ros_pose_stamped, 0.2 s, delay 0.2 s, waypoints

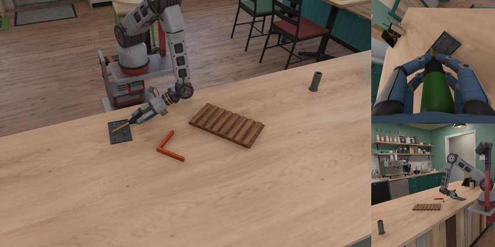R 723 -101 63, -8 -88 -47, -63 41 -66, 6, tips 20 -10 145, 18 13 146, -18 13 145, -18 -11 145. Base. Camera 1757 -284 928, -70 28 -66, 38 93 0
pose: {position: {x: 0.7225, y: -0.1014, z: 0.0632}, orientation: {x: 0.267, y: -0.814, z: 0.472, w: 0.206}}
gripper: {position: 0.0065}
thumb: {thumb_x: 0.0203, thumb_y: -0.0095, thumb_z: 0.1446}
index: {index_x: 0.0184, index_y: 0.0130, index_z: 0.1457}
middle: {middle_x: -0.0184, middle_y: 0.0126, middle_z: 0.1450}
ring: {ring_x: -0.0184, ring_y: -0.0112, ring_z: 0.1454}
base: {forward: 0.0000, left: 0.0000, turn_left: 0.000}

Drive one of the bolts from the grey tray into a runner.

pose: {position: {x: 0.7237, y: -0.0825, z: 0.0652}, orientation: {x: 0.267, y: -0.815, z: 0.471, w: 0.206}}
gripper: {position: 0.0000}
thumb: {thumb_x: 0.0185, thumb_y: 0.0027, thumb_z: 0.1388}
index: {index_x: 0.0184, index_y: -0.0100, index_z: 0.1353}
middle: {middle_x: -0.0184, middle_y: -0.0063, middle_z: 0.1355}
ring: {ring_x: -0.0184, ring_y: 0.0095, ring_z: 0.1351}
base: {forward: 0.0000, left: -0.0003, turn_left: 0.000}
